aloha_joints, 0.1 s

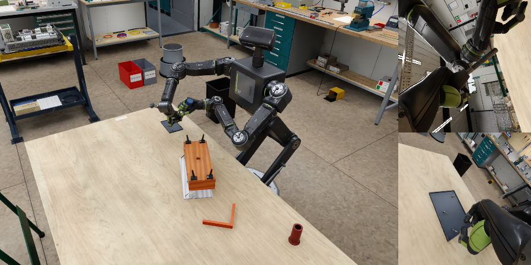R joints 87 32 -109 80 101 -106 -165, 432 -253 44, -3 -2 -100, -84 -54 3, 1, tips 17 35 107, 18 59 108, 7 44 74, -10 41 66, -22 39 60. L joints 52 6 -82 115 -34 -85 4, 474 -86 225, 93 32 -21, -37 88 -31, 0, tips 16 -43 124, 17 -53 123, 6 -42 78, -10 -38 75, -23 -36 72. Torso joints 367. Base. Camera 1193 1204 1103, -45 -69 -56, -84 54 2
[0.905, 0.102, -1.430, 2.008, -0.599, -1.478, 0.078, 0.00, 0.016, -0.043, 0.124, 0.017, -0.053, 0.123, 0.006, -0.042, 0.078, -0.010, -0.038, 0.075, -0.023, -0.036, 0.072, 1.515, 0.556, -1.908, 1.397, 1.764, -1.858, -2.882, 0.01, 0.017, 0.035, 0.107, 0.018, 0.059, 0.108, 0.007, 0.044, 0.074, -0.010, 0.041, 0.066, -0.022, 0.039, 0.060, 0.367, 0.000, 0.000, 0.000]

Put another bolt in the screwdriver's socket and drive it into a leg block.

[0.905, 0.101, -1.427, 2.010, -0.593, -1.480, 0.077, 0.00, 0.018, -0.057, 0.119, 0.019, -0.041, 0.118, 0.006, -0.043, 0.074, -0.010, -0.041, 0.066, -0.021, -0.039, 0.060, 1.514, 0.556, -1.906, 1.397, 1.764, -1.858, -2.881, 0.01, 0.017, 0.035, 0.107, 0.018, 0.059, 0.108, 0.007, 0.044, 0.074, -0.010, 0.040, 0.066, -0.022, 0.039, 0.060, 0.367, 0.000, 0.000, 0.000]
